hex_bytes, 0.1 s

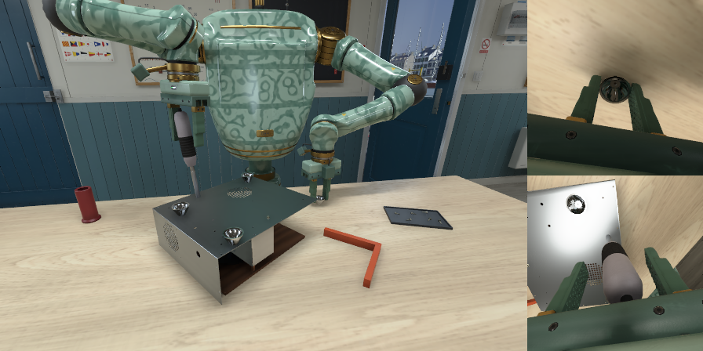R -173 113 549, -6 100 -1, -79 -4 61, 70. L 171 338 703, 0 100 -1, 92 0 38, 35. Base. Camera 364, 0 35 94, 100 1 0

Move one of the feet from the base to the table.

8008008008008008005DE8067FC80D800800800BA6800800800
